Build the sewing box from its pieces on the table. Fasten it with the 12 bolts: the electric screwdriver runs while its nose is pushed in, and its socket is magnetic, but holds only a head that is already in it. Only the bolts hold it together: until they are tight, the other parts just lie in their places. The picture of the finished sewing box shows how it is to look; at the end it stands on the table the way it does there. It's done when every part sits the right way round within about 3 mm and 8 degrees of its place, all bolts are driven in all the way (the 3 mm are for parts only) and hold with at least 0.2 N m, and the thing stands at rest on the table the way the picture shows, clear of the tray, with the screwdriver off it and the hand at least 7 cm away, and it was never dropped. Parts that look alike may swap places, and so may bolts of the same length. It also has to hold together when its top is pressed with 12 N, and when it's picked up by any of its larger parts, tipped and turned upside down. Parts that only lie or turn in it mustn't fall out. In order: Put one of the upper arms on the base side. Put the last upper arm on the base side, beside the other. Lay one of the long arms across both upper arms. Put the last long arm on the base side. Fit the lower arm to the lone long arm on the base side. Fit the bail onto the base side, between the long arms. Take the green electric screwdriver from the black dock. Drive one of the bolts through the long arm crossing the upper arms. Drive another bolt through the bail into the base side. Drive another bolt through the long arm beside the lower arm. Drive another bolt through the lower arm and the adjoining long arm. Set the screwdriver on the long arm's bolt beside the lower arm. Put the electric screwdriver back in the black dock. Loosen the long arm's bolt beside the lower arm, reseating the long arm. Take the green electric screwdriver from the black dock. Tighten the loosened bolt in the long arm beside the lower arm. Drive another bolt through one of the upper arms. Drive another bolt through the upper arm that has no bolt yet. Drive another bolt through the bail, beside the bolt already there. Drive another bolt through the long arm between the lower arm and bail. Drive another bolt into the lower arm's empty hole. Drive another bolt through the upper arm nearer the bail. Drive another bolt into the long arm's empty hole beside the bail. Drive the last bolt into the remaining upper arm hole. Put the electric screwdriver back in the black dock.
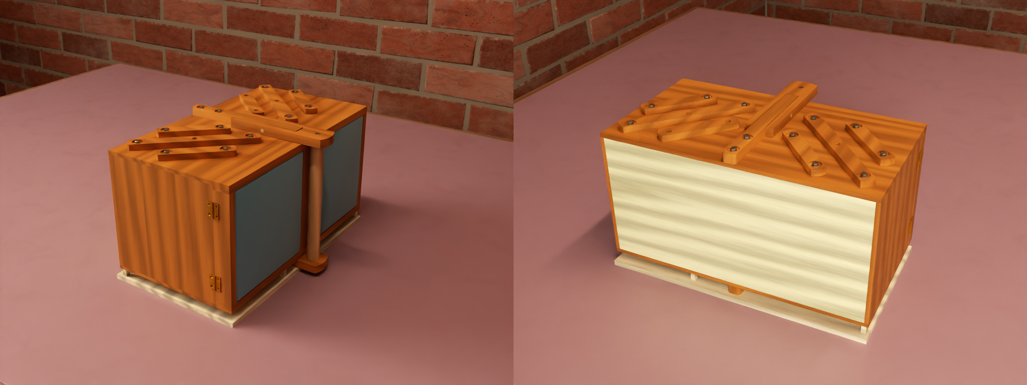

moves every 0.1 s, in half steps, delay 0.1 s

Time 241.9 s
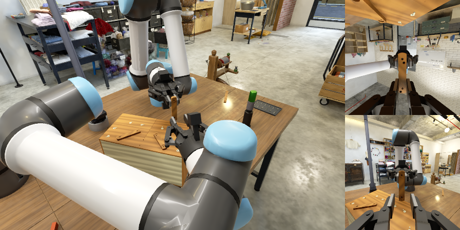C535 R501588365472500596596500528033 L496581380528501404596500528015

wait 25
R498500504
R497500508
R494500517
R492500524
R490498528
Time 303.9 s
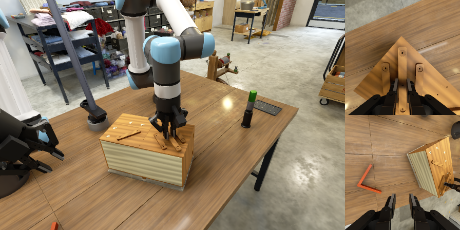C535 R426589327528591529563459566029 L493612376500600501410500457015

L499506501
L499506499499500499500
L499506499
hold
hold
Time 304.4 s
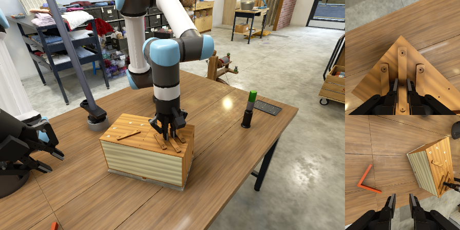C535 R426589327528591529563459566029 L492613376501600500410501456015

hold
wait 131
L500504500501500501514
R496502498499498499500 L500504500501500501509
R489506494 L499502499
R475510488496498498500 L500500500
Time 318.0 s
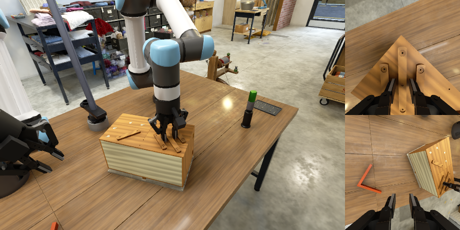C535 R426589327528591529562459567029 L492613376500600500410500456024

R461514482492496500500
R447520472489494500500
R438526465487492498500 L500498500
R431530463487492498500
R426530462487492501500 L500494500
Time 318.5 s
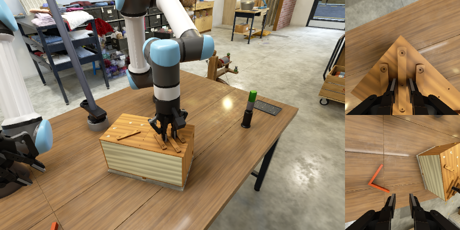C535 R414594321529593523559464572029 L492613376500600500410500456024

R424530462486490502500 L500486500
R426530462486490502500 L500476500
R424532462487492504500 L496468498503496500500
R424532462487492504500 L490462495506488503500
R424532462488490505500 L482460492510480505500
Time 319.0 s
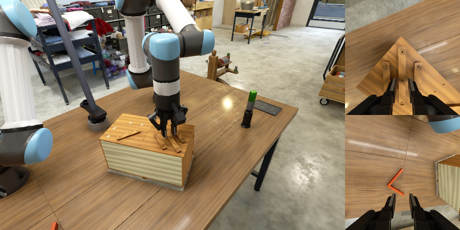C535 R391603309527595514552474581029 L492607376500600502411501454024

R424530462488490505500 L475462491514472506500
R424530462487490507500 L469472487517462509500
R421530462488490508500 L465478483519456512500
R419530463491490508500 L461482482522454512500
R421528462491490508500 L461482482522452512500
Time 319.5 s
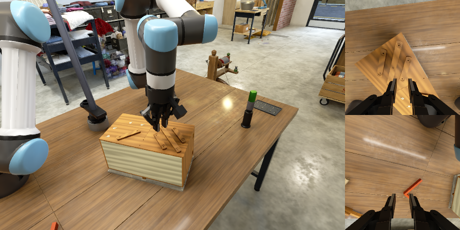C535 R372611300523597507545484588029 L485599373491599512428502431024

R421528462491490508500 L460480483524452514500
R421528459491490508500 L460480483524452514507
R422530460494490508500 L460480483522452512500
R424532462494490508500 L460480480522452512500
R424532462494490508500 L460480480522452515500
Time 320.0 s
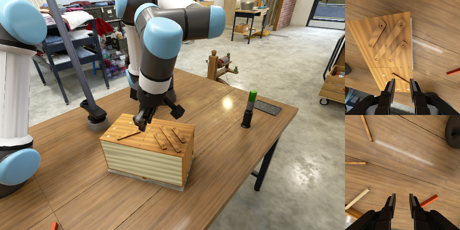C535 R350619290516599502537492593029 L474593369472593524465514408031

R421532462494490511500 L460480480522450515500
R421532462494490511500 L460480480524452514500
R421534462495490510500 L458480479524452514500
R422534463498490510500 L458480479521452514500
R422534463498490510500 L460480477521452514500
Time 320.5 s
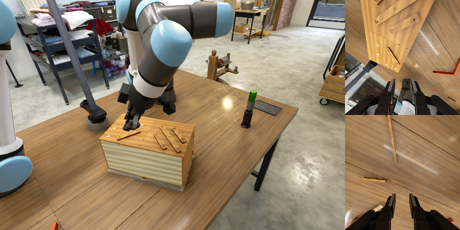C535 R327629279508600499527498596029 L461587363449582525510534407031

R426534465498492510500 L460480477521450514500
R432534465498492510500 L458478479522450512500
R443536468500492508500 L457478480521452514500
R454540474500494506500 L460482480521454514500
R470540482498496504500 L467484482517458512500
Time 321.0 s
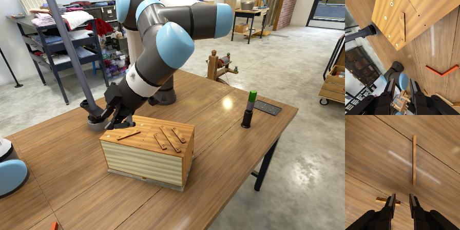C535 R310637270502600500520500598029 L451582357433572515541553426031

R482538489498496504500 L472486485514466509500
R493530495 L481490491510476507500
R499520499 L487494495507484505500
R500508497 L494496497503490503500
hold
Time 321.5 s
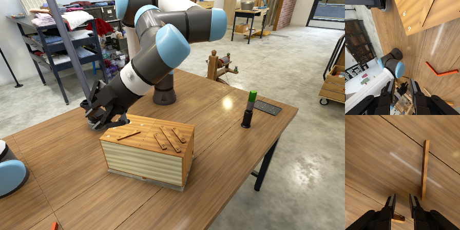C535 R305647268500600500517500599029 L443578354425566503555565447031

R500500500
hold
hold
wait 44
R501502507
R505504517
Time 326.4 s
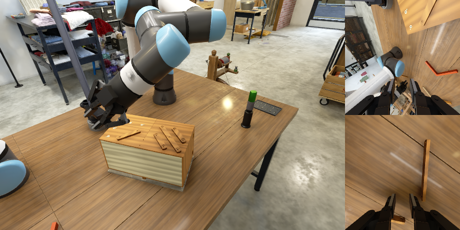C535 R305647268500600500517501599029 L444578354425566502555565448031

R507506531
R508508541
R510510543
R510510540
R506516530
